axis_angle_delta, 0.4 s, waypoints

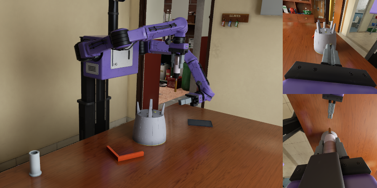R 499 36 378, 0 0 -100, 100 2 0, 36. L 512 90 163, -30 -95 -12, -94 32 -10, 3. Base. Camera 1288 -1297 619, -59 77 -26, 79 62 4

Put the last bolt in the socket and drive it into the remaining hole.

right position: 0.0 -0.1 0.0; rotation: 0.93 0.37 -0.01 0.1; gripper: 2.5
left position: 0.6 2.8 -1.9; rotation: 0.39 -0.63 -0.67 20.8; gripper: 0.5
